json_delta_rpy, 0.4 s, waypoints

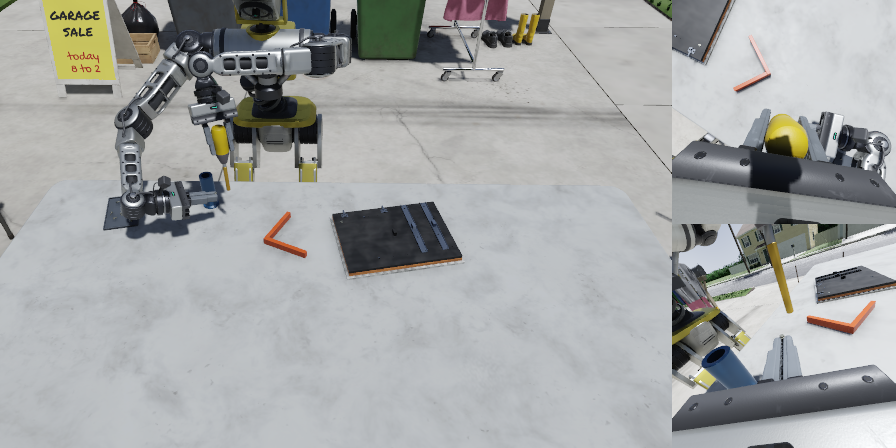R 460 -123 96, -41 89 -19, 91 41 -6, 2. L 466 -71 260, 33 16 -93, 43 -90 0, 37. Base. Camera 1570 227 978, -75 0 -66, -1 100 0

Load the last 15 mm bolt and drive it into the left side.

{"right": {"position": {"x": 2.5, "y": 21.6, "z": 1.2}, "rotation": {"roll": 3.2, "pitch": -2.1, "yaw": 0.6}, "grip": 0.00}, "left": {"position": {"x": -1.3, "y": -17.5, "z": 0.7}, "rotation": {"roll": -0.1, "pitch": -0.2, "yaw": 0.0}, "grip": 0.25}, "base": {"forward": -0.3, "left": -0.1, "turn_left": 0.0}}
